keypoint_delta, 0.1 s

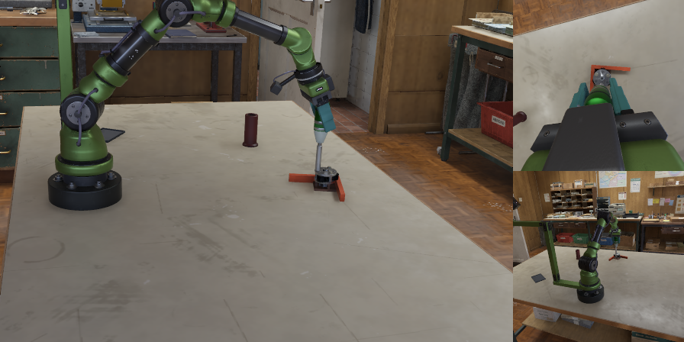R 195 462 1647, 38 92 10, 25 0 -97, 41. Camera 633, 2 34 94, 100 -5 0

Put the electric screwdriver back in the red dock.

R500515500508500462488500538
